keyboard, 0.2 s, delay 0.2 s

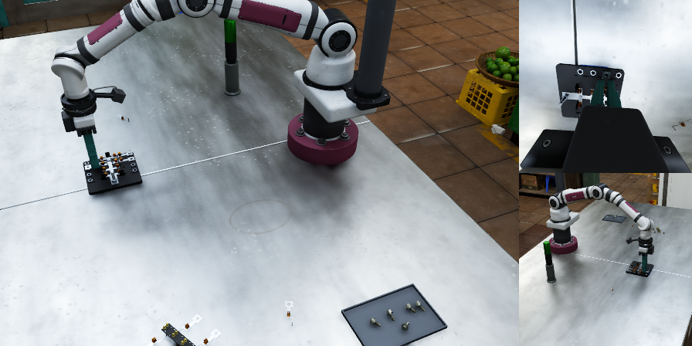R -374 700 898, -1 100 0, -37 0 93, 5. Camera 728, 0 63 77, 100 0 0

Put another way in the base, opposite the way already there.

> a1 f1 s1 x1
